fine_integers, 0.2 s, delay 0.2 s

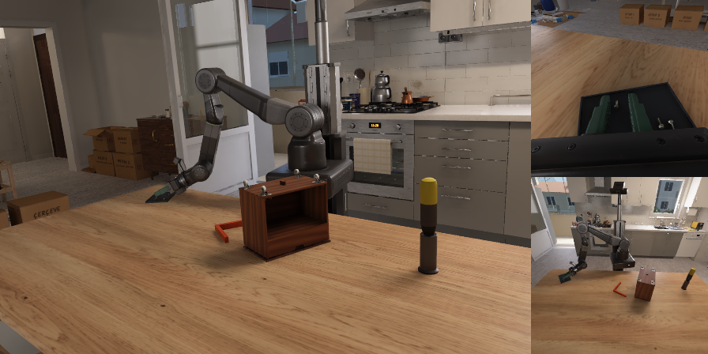R 170 -648 28, 26 -88 -41, -96 -28 0, 24. Base. Camera 1608 633 503, -86 -45 -23, -45 89 -7
16989,-64763,2797,17587,-13184,11429,2404,0,0,0

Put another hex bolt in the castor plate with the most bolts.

17425,-65250,2118,17847,-12976,11590,1605,-3,8,0
